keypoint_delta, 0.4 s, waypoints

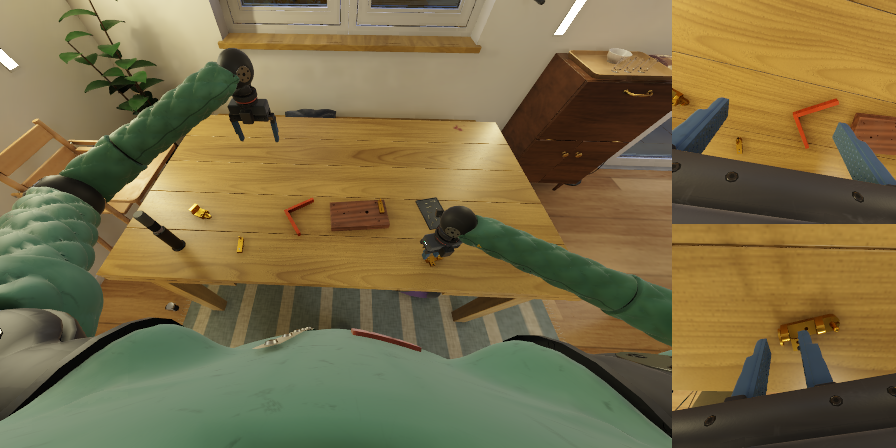R 329 716 331, 0 100 0, 98 0 20, 30. L -263 485 662, 0 100 0, 100 0 -4, 110. Camera 763, 0 84 54, 100 0 0

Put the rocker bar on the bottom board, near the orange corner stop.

R499503500 L500500500
